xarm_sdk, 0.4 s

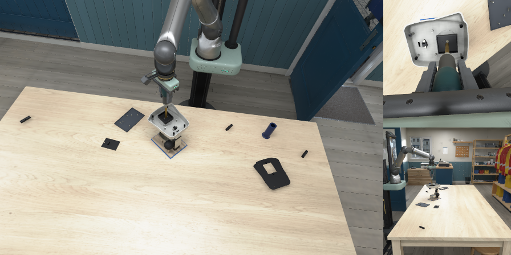R 586 -191 1092, 0 1 -100, -66 -75 0, 34. Base. Camera 1214 -102 1788, -57 4 -82, -7 99 9
arm.set_servo_cartesian([586.0, -190.6, 1091.5, -179.9, 0.3, -41.6])
arm.set_gripper_position(265)
base.move(0.0, 0.0, 0.0)

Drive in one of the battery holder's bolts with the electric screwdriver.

arm.set_servo_cartesian([585.9, -190.0, 1097.4, -180.0, 0.4, -41.6])
arm.set_gripper_position(188)
base.move(0.0, -0.1, 0.0)
